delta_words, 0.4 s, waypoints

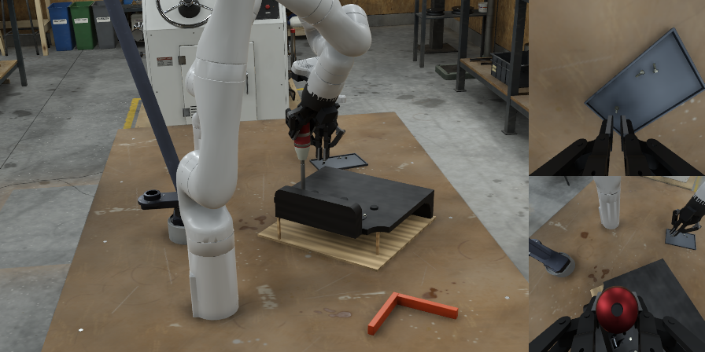R 66 550 1594, -30 82 49, 85 -1 53, 37. L 139 769 2013, -5 99 -11, 91 0 -40, 10. Camera 814, -2 38 92, 100 4 0

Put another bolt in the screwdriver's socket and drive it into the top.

R away 1 tipaway 0 close 10 L right 0
